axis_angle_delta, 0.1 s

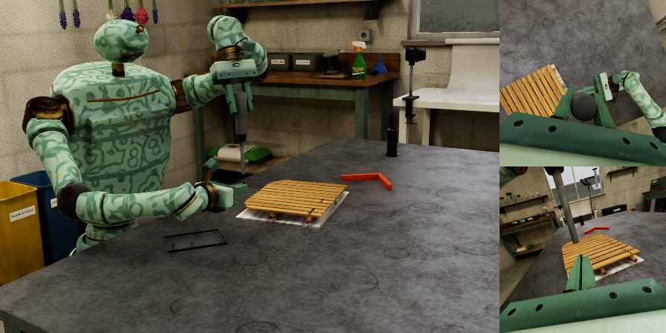R 610 47 869, -9 99 -11, 100 9 0, 2. L 614 58 1082, 39 -15 -91, -36 -93 0, 34. Base. Camera 1631 -921 1314, -69 68 -26, 71 71 -4

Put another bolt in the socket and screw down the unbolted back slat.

right position: -0.1 0.1 0.5; gripper: 0.0
left position: 0.0 0.0 0.1; gripper: 2.4
